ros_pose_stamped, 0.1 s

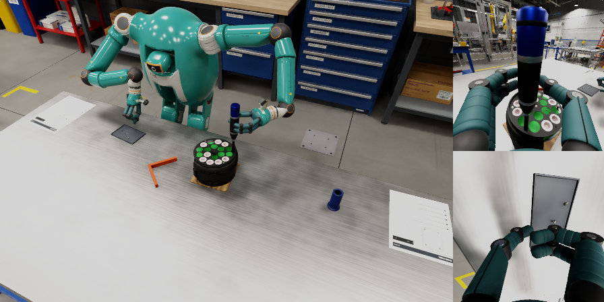R 310 -88 38, 33 -1 -95, 94 -3 33, 0, tips 0 0 146, 12 11 108, -12 11 109. L 400 502 261, 76 -64 1, -64 -76 0, 27, tips 0 23 145, 12 -22 146, -12 -22 146. Base. Camera 1305 875 1007, -68 -31 -67, -41 91 -1
right_pose: {position: {x: 0.3100, y: -0.0881, z: 0.0381}, orientation: {x: 0.710, y: 0.685, z: 0.115, w: 0.119}}
right_gripper: {position: 0.0000}
right_thumb: {thumb_x: 0.0000, thumb_y: -0.0004, thumb_z: 0.1458}
right_index: {index_x: 0.0115, index_y: 0.0110, index_z: 0.1082}
right_middle: {middle_x: -0.0115, middle_y: 0.0107, middle_z: 0.1086}
left_pose: {position: {x: 0.3998, y: 0.5016, z: 0.2613}, orientation: {x: 0.661, y: -0.243, z: 0.667, w: 0.243}}
left_gripper: {position: 0.0274}
left_thumb: {thumb_x: 0.0000, thumb_y: 0.0227, thumb_z: 0.1450}
left_index: {index_x: 0.0115, index_y: -0.0219, index_z: 0.1455}
left_middle: {middle_x: -0.0115, middle_y: -0.0217, middle_z: 0.1462}
base: {forward: 0.0000, left: 0.0000, turn_left: 0.000}

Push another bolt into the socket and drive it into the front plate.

right_pose: {position: {x: 0.3100, y: -0.0878, z: 0.0385}, orientation: {x: 0.710, y: 0.685, z: 0.115, w: 0.119}}
right_thumb: {thumb_x: 0.0000, thumb_y: -0.0010, thumb_z: 0.1456}
right_index: {index_x: 0.0115, index_y: 0.0116, index_z: 0.1086}
right_middle: {middle_x: -0.0115, middle_y: 0.0105, middle_z: 0.1089}
left_pose: {position: {x: 0.3987, y: 0.4989, z: 0.2782}, orientation: {x: 0.664, y: -0.245, z: 0.662, w: 0.245}}
left_gripper: {position: 0.0124}
left_thumb: {thumb_x: 0.0000, thumb_y: -0.0019, thumb_z: 0.1343}
left_index: {index_x: 0.0115, index_y: -0.0037, index_z: 0.1394}
left_middle: {middle_x: -0.0115, middle_y: -0.0027, middle_z: 0.1397}
base: {forward: 0.0000, left: -0.0001, turn_left: 0.000}
